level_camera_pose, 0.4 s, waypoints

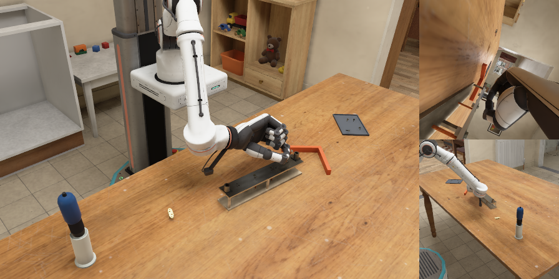R 251 643 903, 91 31 -27, 29 0 96, 0, tips 24 58 154, 27 74 157, 9 63 92, -14 60 82, -30 58 75. Base. Camera 717, 1 55 84, 100 -1 0
R563661476591531473529500596000t500500500i500500500m500500500r500500500l500500500 B500500500

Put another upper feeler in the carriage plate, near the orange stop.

R562660476588540474528500596000t502504498i500497498m500500499r500500499
